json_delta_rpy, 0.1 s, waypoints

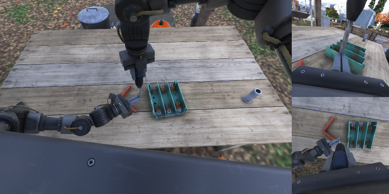R 452 79 275, 0 0 -100, 50 -87 0, 33. L 445 86 99, 66 -73 -18, -74 -67 0, 2. Base. Head 7 60. Camera 117 8 692, 49 6 -87, 12 -99 0

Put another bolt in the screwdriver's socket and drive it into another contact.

{"right": {"position": {"x": -0.2, "y": -0.1, "z": 1.4}, "rotation": {"roll": 0.0, "pitch": 0.0, "yaw": 0.7}, "grip": 0.00}, "left": {"position": {"x": -0.8, "y": 0.1, "z": -0.1}, "grip": 0.13}, "base": {"forward": 0.0, "left": 0.0, "turn_left": -0.1}, "head": {"pan": -0.2, "tilt": 0.0}}
